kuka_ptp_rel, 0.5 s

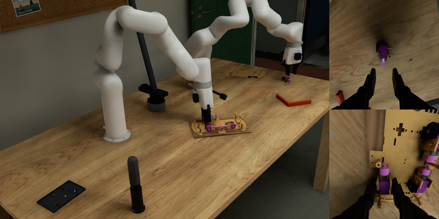R joints 69 12 -15 138 -5 28 5, 323 16 46, 10 -2 -100, 80 -59 9, 35. L joints 7 44 -65 109 48 59 -109, 417 728 82, 0 0 -100, 50 86 0, 36. Camera 1227 -1187 815, -63 64 -44, 73 68 -6

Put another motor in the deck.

R: PTP_REL {A1 0.52, A2 0.33, A3 -0.32, A4 0.77, A5 -1.80, A6 -1.73, A7 0.89}
R: GRIP(1.0)
